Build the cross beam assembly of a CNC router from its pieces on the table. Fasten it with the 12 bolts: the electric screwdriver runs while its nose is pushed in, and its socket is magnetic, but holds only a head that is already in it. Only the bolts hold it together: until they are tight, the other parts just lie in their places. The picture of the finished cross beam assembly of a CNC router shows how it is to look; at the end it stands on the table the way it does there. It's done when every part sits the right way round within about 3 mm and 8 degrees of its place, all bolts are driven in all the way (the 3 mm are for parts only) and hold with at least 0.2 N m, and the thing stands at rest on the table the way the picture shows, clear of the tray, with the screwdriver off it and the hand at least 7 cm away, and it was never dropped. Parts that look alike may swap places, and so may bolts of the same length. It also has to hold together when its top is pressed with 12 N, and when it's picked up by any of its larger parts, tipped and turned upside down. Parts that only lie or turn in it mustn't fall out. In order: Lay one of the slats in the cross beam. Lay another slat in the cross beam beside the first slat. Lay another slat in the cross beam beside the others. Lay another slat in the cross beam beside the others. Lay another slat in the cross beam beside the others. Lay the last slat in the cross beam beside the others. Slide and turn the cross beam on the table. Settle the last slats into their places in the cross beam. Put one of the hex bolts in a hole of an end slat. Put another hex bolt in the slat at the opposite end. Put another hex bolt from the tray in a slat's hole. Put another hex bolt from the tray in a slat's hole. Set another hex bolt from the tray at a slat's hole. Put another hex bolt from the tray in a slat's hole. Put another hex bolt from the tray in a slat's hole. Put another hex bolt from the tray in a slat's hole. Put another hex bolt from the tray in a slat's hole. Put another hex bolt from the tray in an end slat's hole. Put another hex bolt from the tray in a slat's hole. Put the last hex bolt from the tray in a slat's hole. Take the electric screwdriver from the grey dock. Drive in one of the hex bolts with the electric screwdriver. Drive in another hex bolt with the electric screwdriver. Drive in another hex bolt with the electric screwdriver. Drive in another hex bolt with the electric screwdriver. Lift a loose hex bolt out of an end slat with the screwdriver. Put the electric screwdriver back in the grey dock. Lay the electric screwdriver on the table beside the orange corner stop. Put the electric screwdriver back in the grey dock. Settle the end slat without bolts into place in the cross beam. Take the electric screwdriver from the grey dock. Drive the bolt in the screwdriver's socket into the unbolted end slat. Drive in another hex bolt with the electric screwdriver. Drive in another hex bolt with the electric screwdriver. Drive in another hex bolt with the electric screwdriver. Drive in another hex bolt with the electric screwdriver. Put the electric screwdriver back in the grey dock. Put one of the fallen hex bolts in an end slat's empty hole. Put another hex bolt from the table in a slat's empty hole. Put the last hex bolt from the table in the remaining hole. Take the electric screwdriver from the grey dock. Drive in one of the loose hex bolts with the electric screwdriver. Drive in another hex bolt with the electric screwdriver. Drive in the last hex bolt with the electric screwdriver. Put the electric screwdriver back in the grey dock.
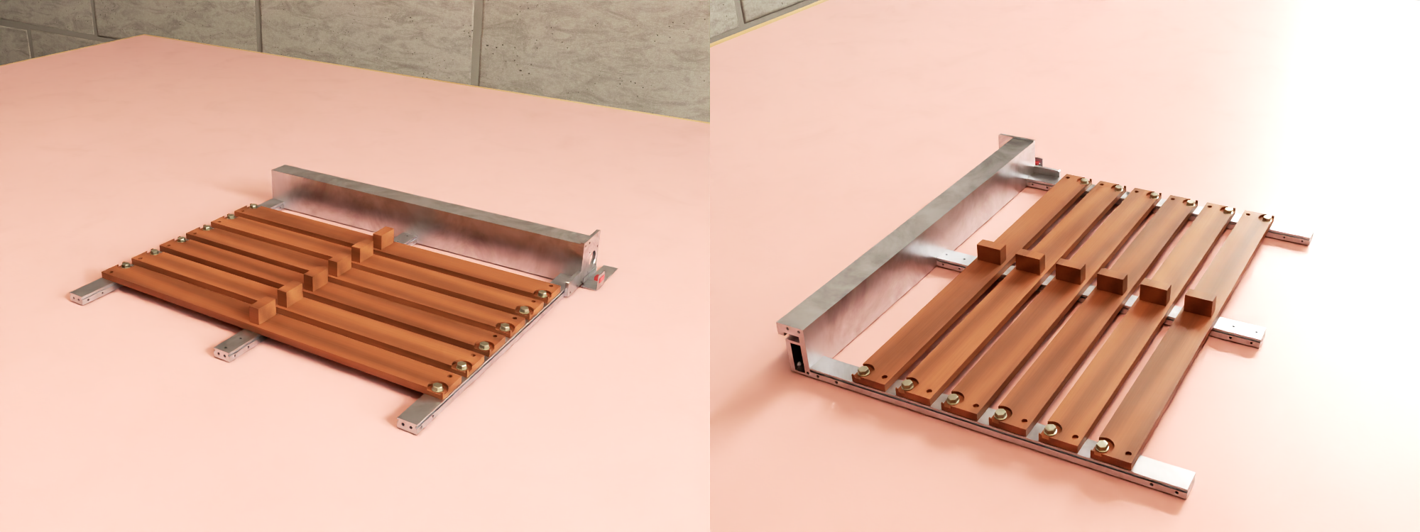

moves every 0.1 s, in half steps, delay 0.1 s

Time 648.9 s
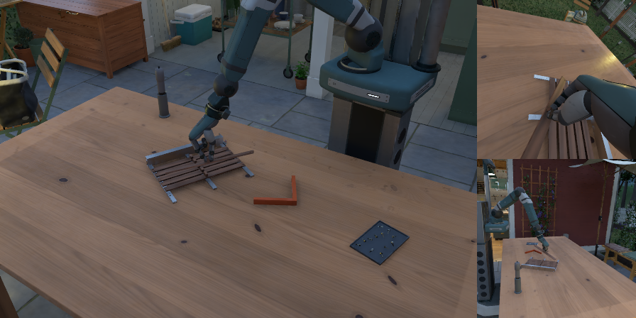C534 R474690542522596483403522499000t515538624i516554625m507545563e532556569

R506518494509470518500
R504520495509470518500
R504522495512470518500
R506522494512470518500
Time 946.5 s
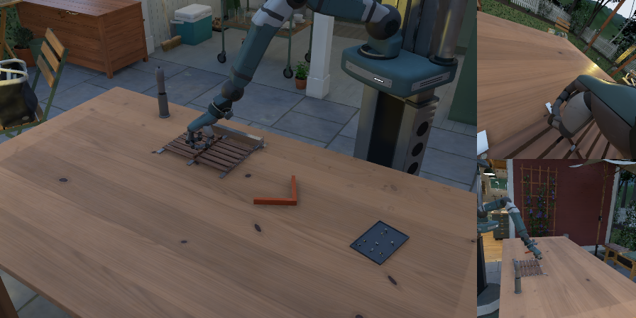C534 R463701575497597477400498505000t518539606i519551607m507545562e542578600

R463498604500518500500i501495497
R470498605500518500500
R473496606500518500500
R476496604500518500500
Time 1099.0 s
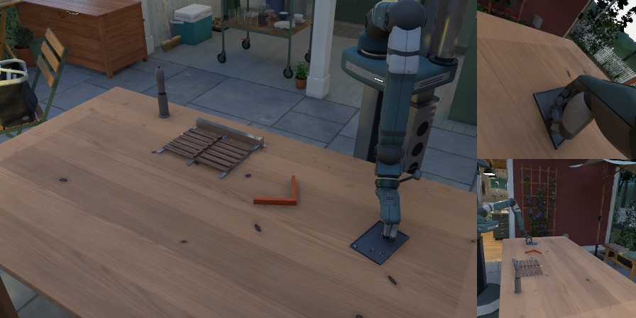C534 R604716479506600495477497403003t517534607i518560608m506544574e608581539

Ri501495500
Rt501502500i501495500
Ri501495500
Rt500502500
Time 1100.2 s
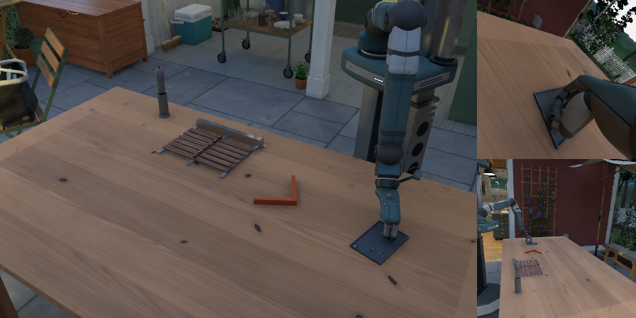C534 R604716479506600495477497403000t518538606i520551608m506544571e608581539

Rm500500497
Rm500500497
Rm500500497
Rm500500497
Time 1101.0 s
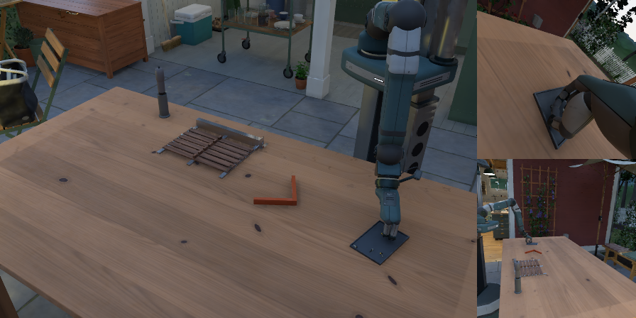C534 R604716479506600495477497403000t518538606i520551608m506544564e608581539

R500492500
R500488500
R500486500
R502486499
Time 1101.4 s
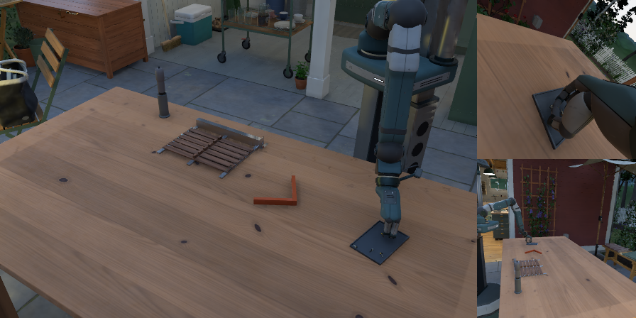C534 R604714479506600495477497403000t518538606i520550608m506545563e608580539

R502492499
R500498500500500500500
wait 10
R500498500
R498484501
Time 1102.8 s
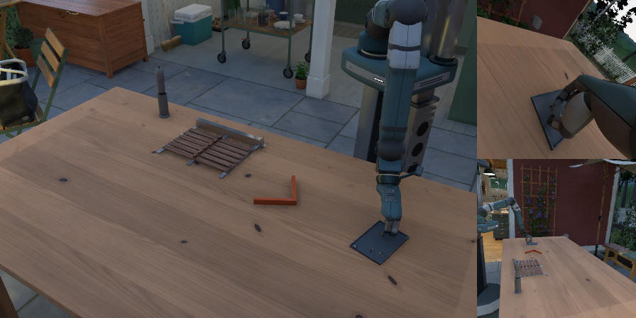C534 R604713479506600495477497403000t518538606i520550608m506545563e608578540

R496464502t500505498
R479450500500506500500
R452448496499512498500
R425464495499516498500
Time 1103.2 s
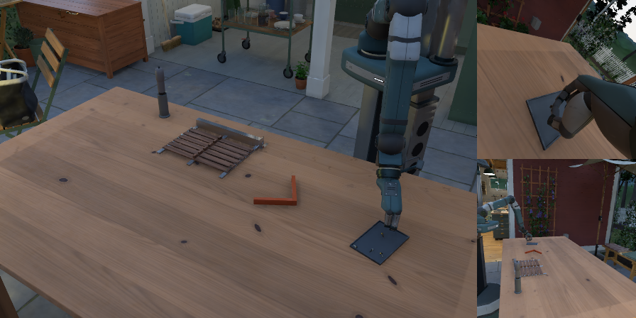C534 R602706479506600495475496403000t518538606i520550608m506545563e608573542

R405484497499520498500
R396496501499522498500
R397502508499524498500
R397500512499524498500
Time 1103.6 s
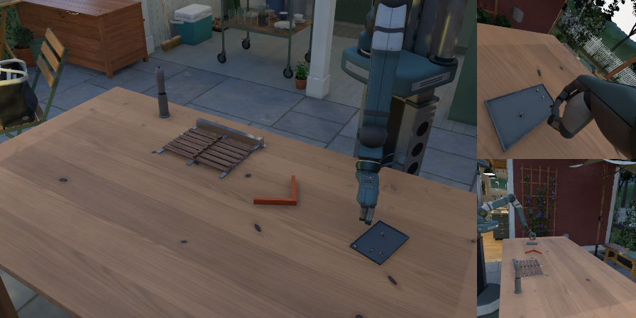C534 R581701478507599493459496409000t518539606i520550608m506545563e596571546

R398500517499522498500
R397498519499522498500i501495496
R396498522499524498500
R396498526498524496500
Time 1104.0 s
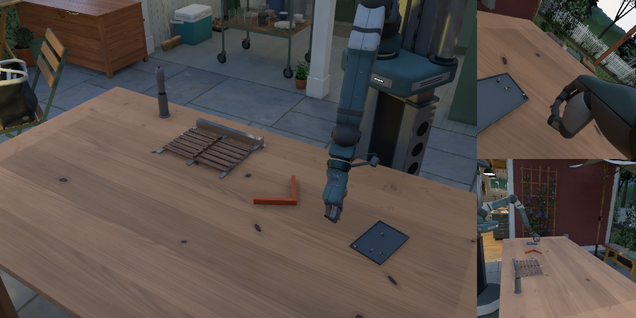C534 R560701482508599491444497417000t518539606i520550608m506545563e585572550

R397498533497524499500
R397498537497522499500
R400500542499522498500
R404500545499522498500
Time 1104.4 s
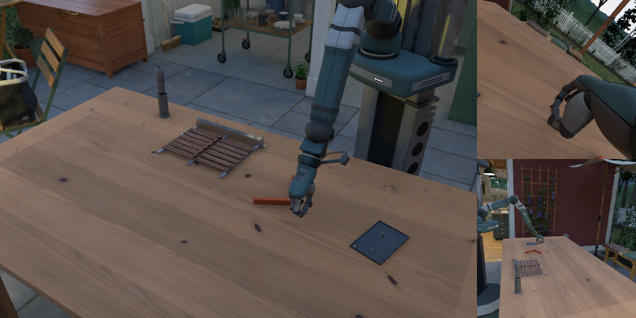C534 R540701487508599488432497427000t518539606i520550608m506545563e577574553

R405500547497522499500
R408500549496524497500
R410500553496524497500
R410498553497522499500
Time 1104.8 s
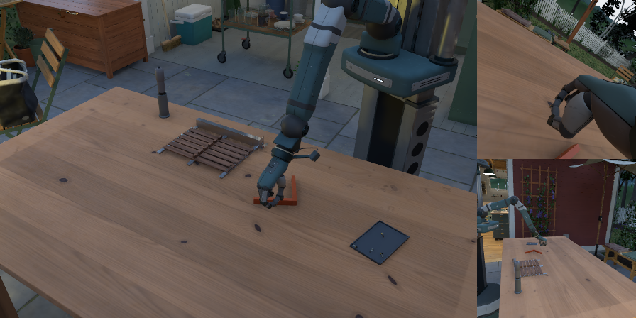C534 R518701498508598484419497442000t518539606i520550608m506545563e566576561

R412500556497522499500
R412502561497522499500t501505498
R416504563497520499500
R416502568497520499500
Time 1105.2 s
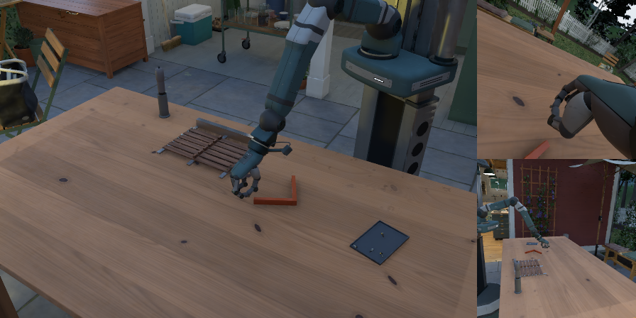C534 R502701508506598481411497455000t518539606i520550608m506545563e559578567

R420500570497522499500
R424500575497522499500
R428500577497520499500
R431500578497520499500
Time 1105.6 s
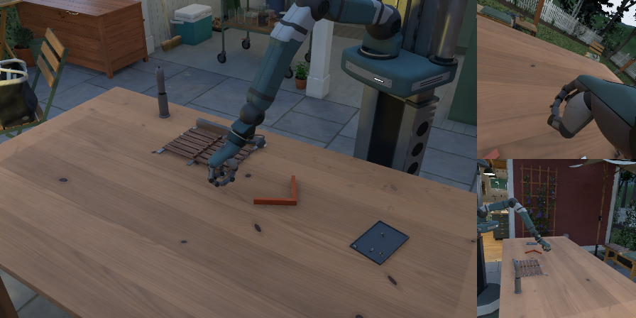C534 R484701523504598479405497470000t518539606i520551608m506545563e552580575

R432498580497520499500
R437500582497520499500
R438500583498520501500
R442502586498518501500
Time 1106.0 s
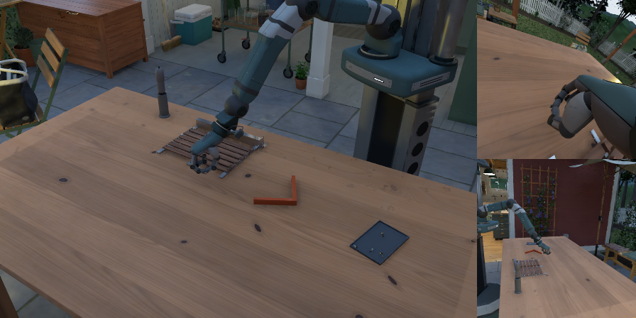C534 R470701539502597476401498485000t518539606i520551608m506545563e546583583

R444502589498520501500
R449502591499520498500
R452502592499518498500
R454500591498518501500
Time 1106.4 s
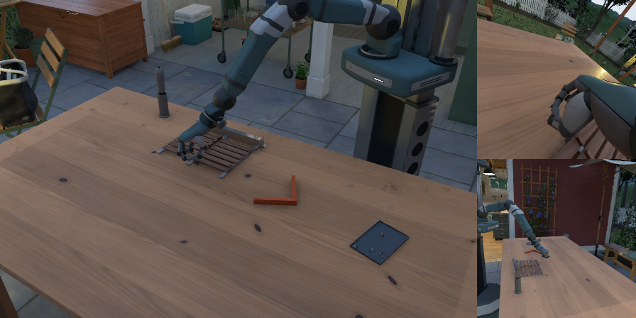C534 R458702558499597475400498499000t518539606i520551608m506545563e542585593

R453496594498518501500
R455496597500518500500t501502499i500497498m500500501
R458500600500516500500m500500502
R463502600501516502500m500499503
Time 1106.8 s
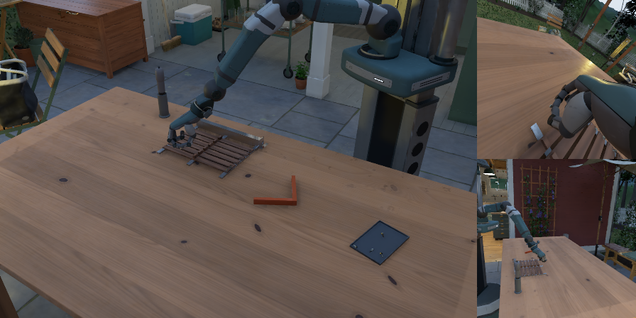C534 R447701580495596474401499515000t518539606i520551608m506545563e538588605

R469500598501516502500
R473500594500516500500m500500502
R476502586500514500500
R482514571500510500500
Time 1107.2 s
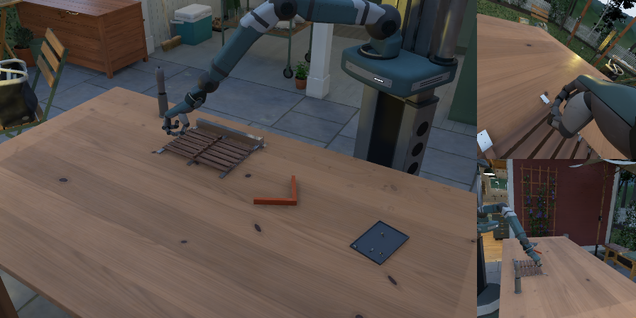C534 R440701598492596475403499525000t518539606i520551608m506544566e536591612

R487526557500508500500m500500501
R492530536501506502500
R497530520
R499520507
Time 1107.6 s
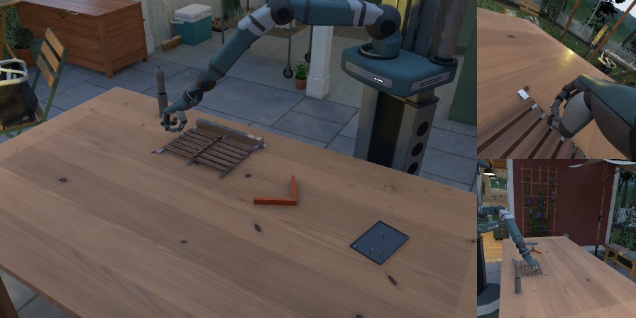C534 R437706610490596475405499531000t518539606i520551608m506544567e535596618

R501510502
R500502500
hold
hold
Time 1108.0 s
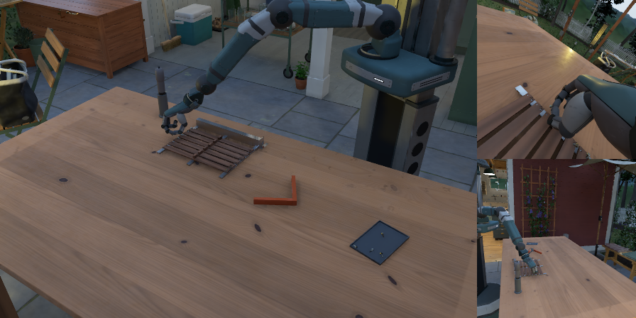C534 R437709611490596476405498531000t518539606i520551608m506544567e535599618

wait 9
R501500497
R498502488500498500500
R497504477500496500500
R495508473500496500500
R494508476500496500500
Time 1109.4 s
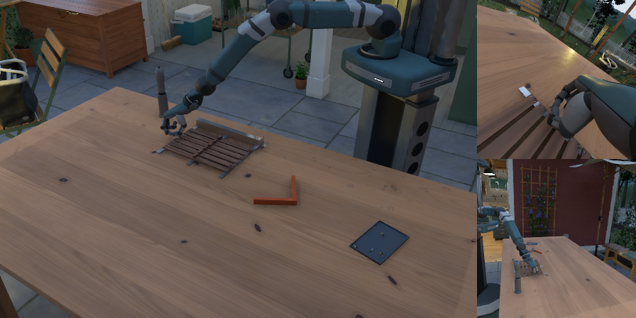C534 R437709608490596476405498530000t518539606i520551608m506544567e535600617

R496510484
R498512492
R499510498
R498506501
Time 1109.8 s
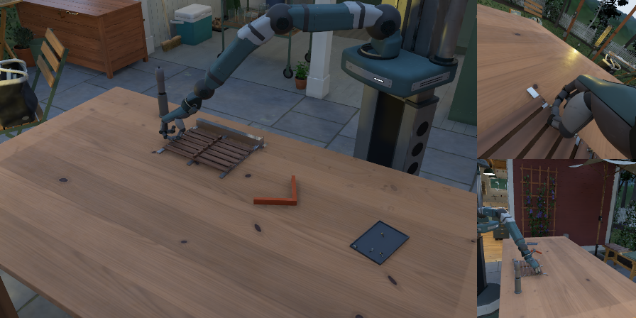C534 R436712605491596475404498528000t518539606i520551608m506544567e535603616

R500504500
hold
R500502500
hold
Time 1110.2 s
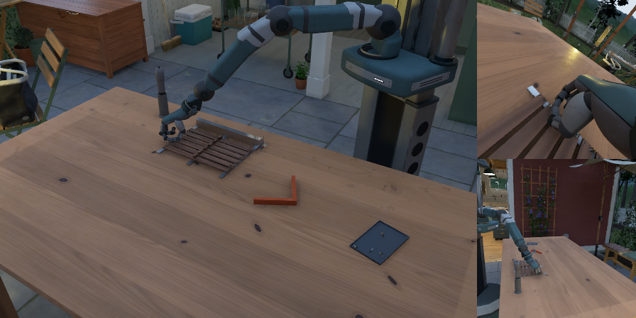C534 R436713605491596475404498528000t518539606i520551608m506544567e535604616

hold
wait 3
Rt500501500i500499500
Rt500499500i500501500
Rt500496500i500504500
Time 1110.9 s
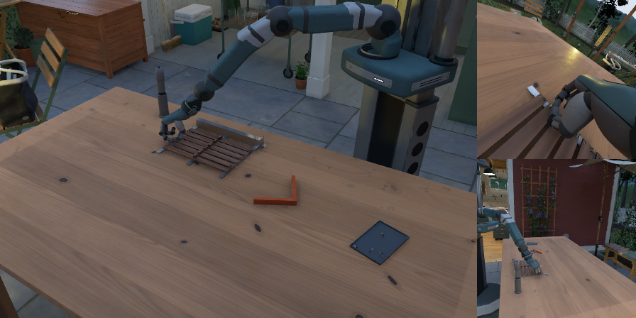C534 R436713605491596475404498528000t518539606i520551608m506544567e535605616

Rt500495500i500505500
Rt500497500i499507500m500500502
Rt499500500m500499505
Rm500499505
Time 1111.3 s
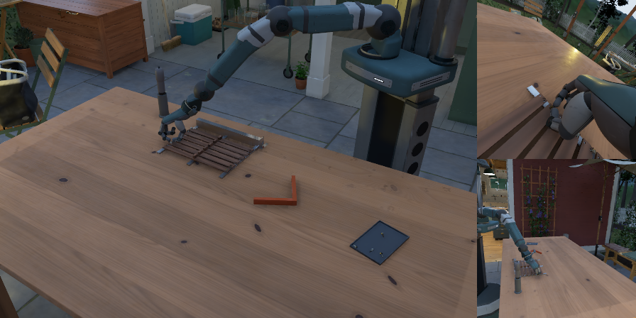C534 R436713605491596475404498528000t518535606i520556608m506544568e535605616

Ri499501500m500500504
hold
Rm500500502
hold
R500498500
R500496500
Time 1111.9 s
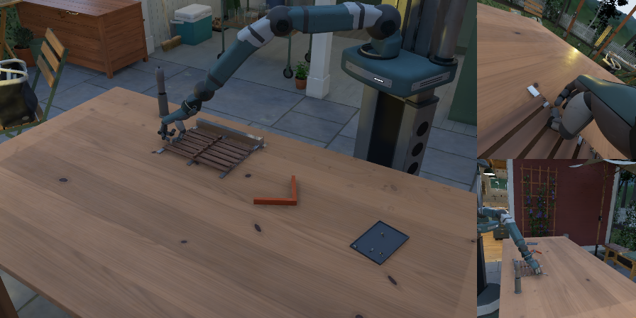C534 R436713605491596475404498528000t517536606i519559608m506543574e535605616

R500492500
R500492496
R499492489500498500500t500504500i500495500
R495496482
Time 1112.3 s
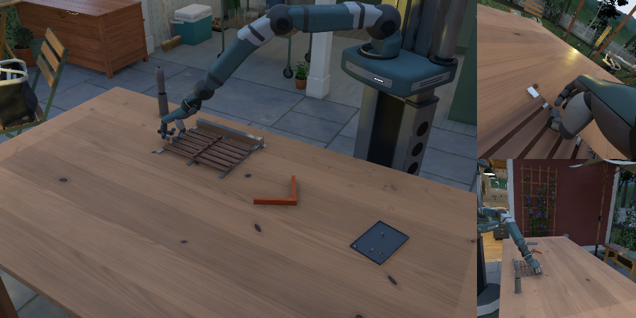C534 R436712604491596475404498528000t517536606i519559608m506543574e535603615

R493498479500496500500i500495500
R495502482t500503500i501495499
R495506487500498500500
R496508493t500503500
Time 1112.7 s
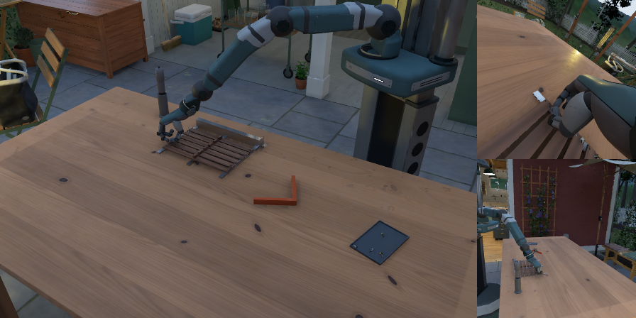C534 R435711601492597475403498526000t518540606i519553608m506543574e535605614

R499510498t500500499i500499499
R501506502t500501499i500498499m500500498
R503504505m500500497
R504502507m500500497
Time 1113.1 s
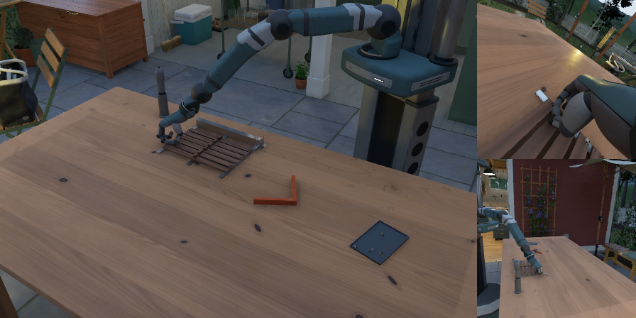C534 R434713600492597475403498526000t517540606i519552608m506543573e535607614

R504500507500502500500m500500497
R501498506
R501498506
R502498508
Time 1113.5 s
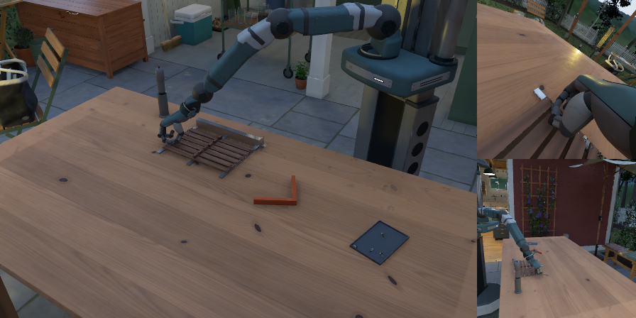C534 R435713601491596475404498526000t517540606i519551607m506543570e535606614

R502496508500502500500
R502498508
R501498506
R502494504
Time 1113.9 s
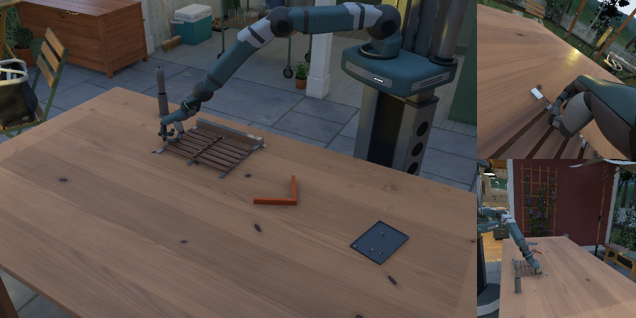C534 R435713603491596475404498527000t517540606i519551607m506543570e535605615

R501486506
R508482532500506500500
R510480552500508500500
R507488537500506500500
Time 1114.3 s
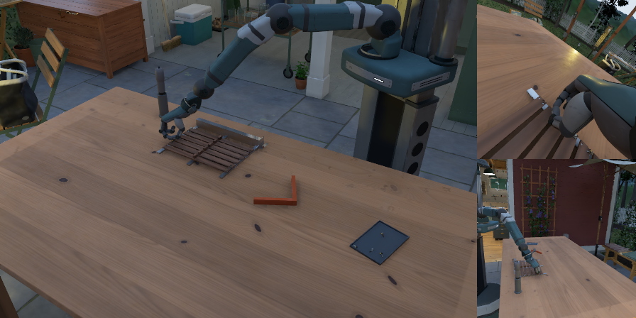C534 R436710606491596475404498529000t517540606i519551607m506543570e535601616

hold
hold
hold
hold
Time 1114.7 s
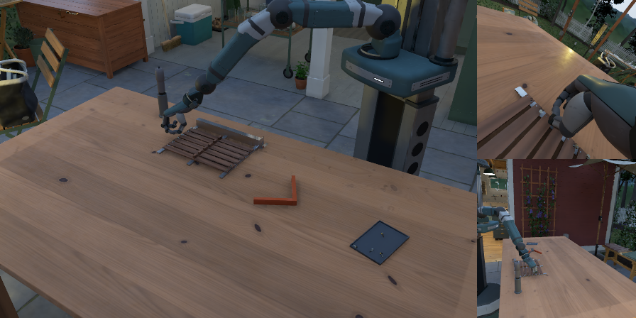C534 R437709611490596476405498532000t517540606i519551607m506543570e535599618

hold
hold
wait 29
R500500491500498500500t501500500i500501500
R498502479500496500500t500494502i499507501m500500502
